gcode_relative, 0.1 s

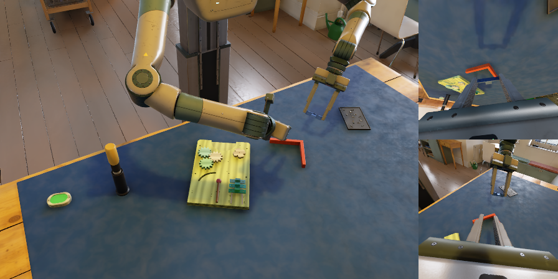R 537 -28 934, -34 73 -60, 91 43 0, 28. L 491 174 880, 27 -58 -77, 80 58 -16, 63. Base. Camera 1210 -671 1736, -64 34 -69, 47 88 0

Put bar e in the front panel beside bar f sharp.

T2 G91 G1 X3.6 Y-22.5 Z3.2 A-1.2 B-2.2 C-1.6 S53.5
